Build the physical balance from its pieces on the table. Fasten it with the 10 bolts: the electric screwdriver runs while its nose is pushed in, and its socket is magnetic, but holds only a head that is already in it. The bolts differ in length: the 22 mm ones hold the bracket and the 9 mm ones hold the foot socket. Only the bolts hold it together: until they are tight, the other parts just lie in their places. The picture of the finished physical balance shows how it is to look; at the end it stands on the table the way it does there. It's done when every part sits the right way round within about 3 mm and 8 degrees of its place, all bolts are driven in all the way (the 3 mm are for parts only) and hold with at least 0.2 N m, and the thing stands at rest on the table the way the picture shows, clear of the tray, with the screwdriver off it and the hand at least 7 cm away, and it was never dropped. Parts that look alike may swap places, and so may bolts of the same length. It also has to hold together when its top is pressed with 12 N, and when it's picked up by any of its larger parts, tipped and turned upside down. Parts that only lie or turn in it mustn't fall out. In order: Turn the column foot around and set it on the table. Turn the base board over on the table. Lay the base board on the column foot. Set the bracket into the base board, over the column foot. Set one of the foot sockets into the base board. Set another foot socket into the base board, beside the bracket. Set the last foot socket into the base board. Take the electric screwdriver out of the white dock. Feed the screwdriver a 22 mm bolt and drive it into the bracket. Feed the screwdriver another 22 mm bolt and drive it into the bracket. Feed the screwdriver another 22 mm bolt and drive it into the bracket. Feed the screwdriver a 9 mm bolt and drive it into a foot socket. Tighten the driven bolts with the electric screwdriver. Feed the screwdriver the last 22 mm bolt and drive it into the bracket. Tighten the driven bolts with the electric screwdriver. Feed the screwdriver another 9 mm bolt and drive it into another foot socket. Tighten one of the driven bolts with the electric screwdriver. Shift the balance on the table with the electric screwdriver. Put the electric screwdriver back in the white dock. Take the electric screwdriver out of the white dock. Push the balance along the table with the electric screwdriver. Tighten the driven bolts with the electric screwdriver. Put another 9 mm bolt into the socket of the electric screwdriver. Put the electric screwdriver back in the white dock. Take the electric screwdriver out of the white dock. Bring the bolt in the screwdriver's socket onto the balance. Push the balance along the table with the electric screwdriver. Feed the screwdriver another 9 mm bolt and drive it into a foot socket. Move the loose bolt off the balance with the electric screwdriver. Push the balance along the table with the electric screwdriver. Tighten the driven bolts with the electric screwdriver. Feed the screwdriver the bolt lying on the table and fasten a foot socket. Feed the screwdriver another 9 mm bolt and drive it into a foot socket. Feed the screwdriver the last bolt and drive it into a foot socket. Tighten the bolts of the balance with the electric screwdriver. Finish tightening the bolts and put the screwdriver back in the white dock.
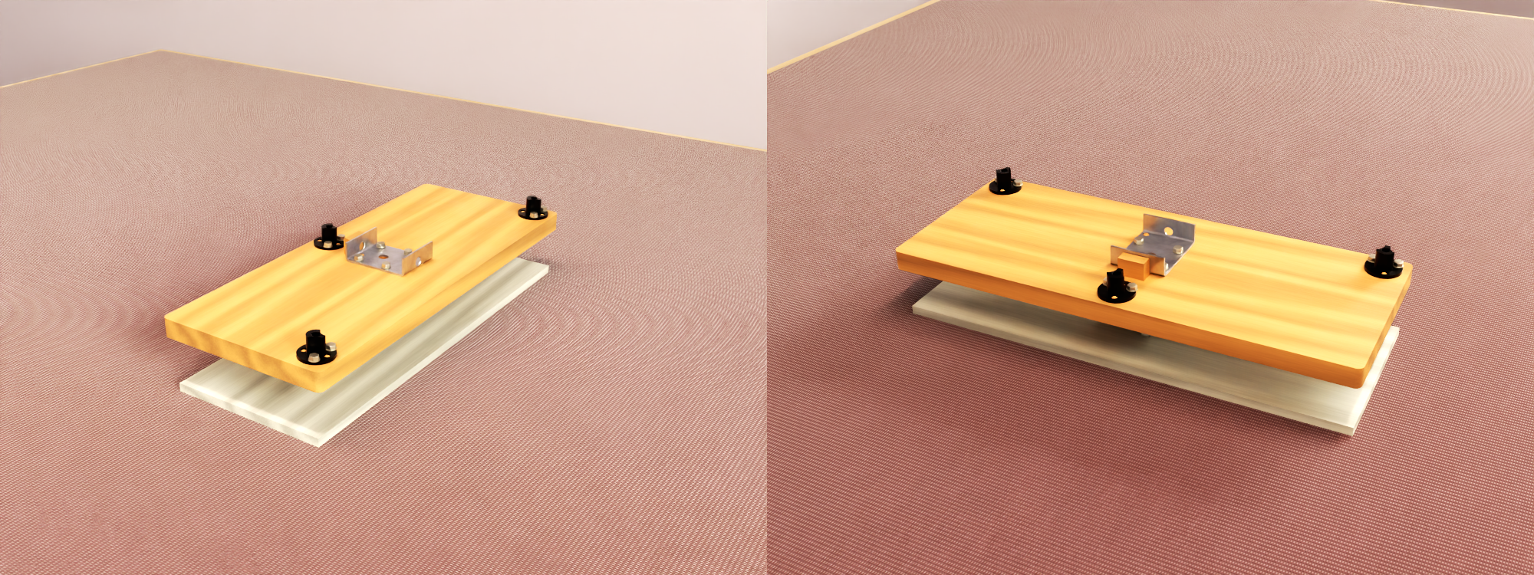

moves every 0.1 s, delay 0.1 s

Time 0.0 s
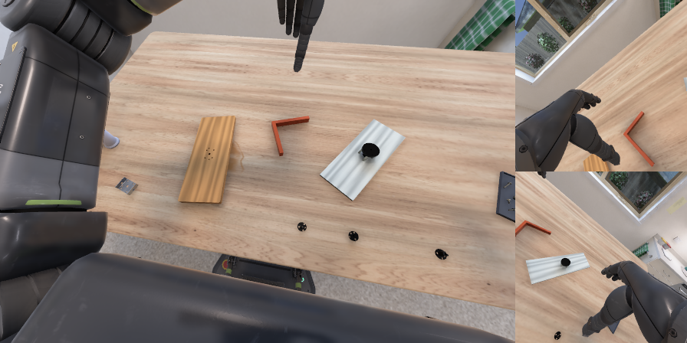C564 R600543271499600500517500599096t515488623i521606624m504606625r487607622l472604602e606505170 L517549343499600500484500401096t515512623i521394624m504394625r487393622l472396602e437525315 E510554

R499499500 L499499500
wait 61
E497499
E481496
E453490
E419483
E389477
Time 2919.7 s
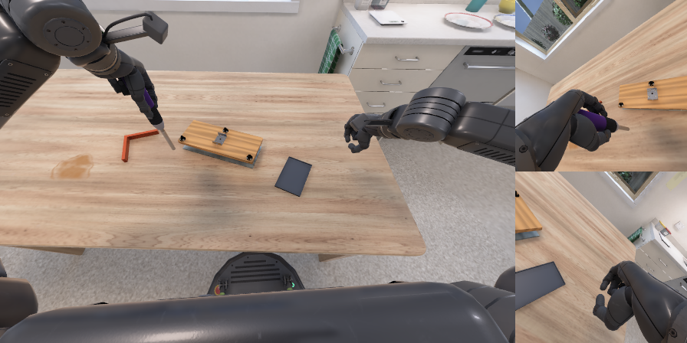C557 R573594337500600500494500600001t517535606i518559607m506543574r490540566l479539560e637539264 L440562338496600493528494404022t514474624i523436625m506436625r490457556l478458551e386545283 E497553

hold
hold
L500498499 B500501500
B500504500
B500510500
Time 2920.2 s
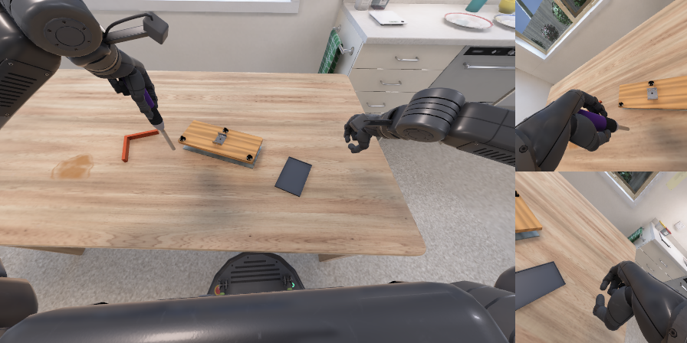C557 R573595337500600499494500600001t517535606i518559607m506543574r490540566l479539560e637539264 L440562338496600492528494404022t514474624i523436625m506436625r490457556l478458551e386545283 E497553

B501517499
B501523499
B501529499
B502534499
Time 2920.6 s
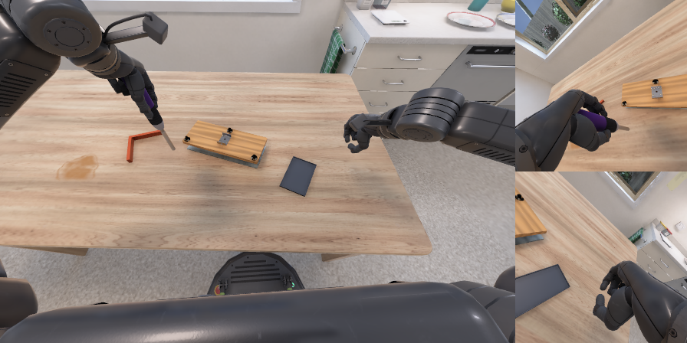C558 R564598336499600499495501600001t517535606i518559607m506543574r490540566l479539560e626543263 L432566338496600492528494404022t514474624i523436625m506436625r490457556l478458551e375549283 E497553

B502540498
B502544498
B502550498
B502554498
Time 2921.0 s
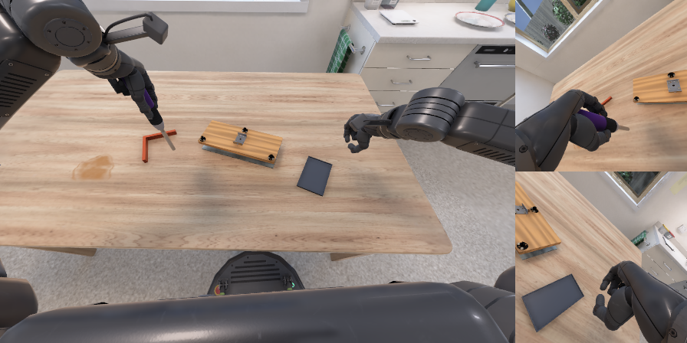C558 R564599335499600499494500600001t517535606i518559607m506543574r490540566l479539560e627544262 L431567336495600492528494404022t514474624i523436625m506436625r490457556l478458551e377550281 E497553

B502558498
B503562498
B503565498
B503567498
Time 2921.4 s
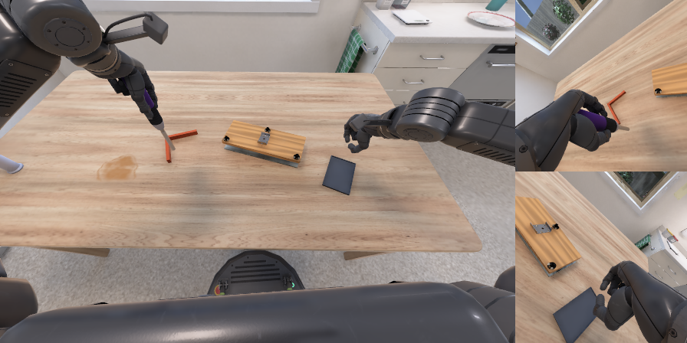C558 R564595334499600500495500600001t517535606i518559607m506543574r490540566l479539560e628540260 L432563335495600492528494404022t514474624i523436625m506436625r490457556l478458551e377546281 E497553

B503569497
B503570497
B503572497
B503573498
